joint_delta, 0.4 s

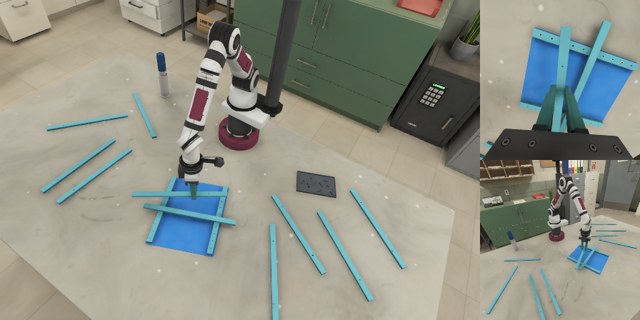R joints -9 34 110 -10 42 51, 373 61 67, -2 1 -100, 81 58 0, 17. Camera 809 436 902, -59 -30 -75, -54 84 9

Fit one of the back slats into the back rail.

R443532480522481634483
